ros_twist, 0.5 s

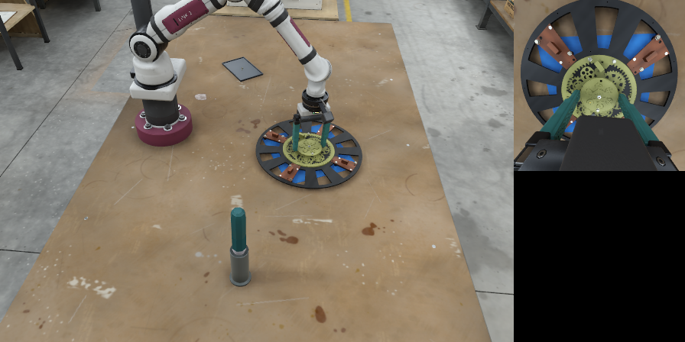R 447 -63 789, 0 0 -100, 95 32 0, 74. Camera 385 -996 1563, -7 72 -69, 100 10 0

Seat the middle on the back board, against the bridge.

twist: {linear: {x: -0.001, y: 0.000, z: -0.004}, angular: {x: 0.00, y: 0.00, z: 0.01}}
gripper: {position: 0.064}
